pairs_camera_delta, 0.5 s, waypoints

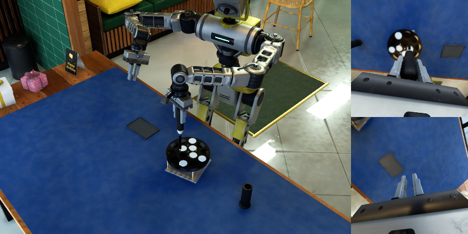R -201 -182 1790, -24 92 31, -86 -5 -51, 16. L 17 2 1570, 1 77 63, -58 -51 63, 35. Base. Camera 1280, -1 -77 -64

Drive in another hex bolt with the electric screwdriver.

R: position x=+0 y=+0 z=+0 | L: position x=+0 y=+9 z=+6 grip=-10 | base forward=+0 left=+0 turn_left=+0.0
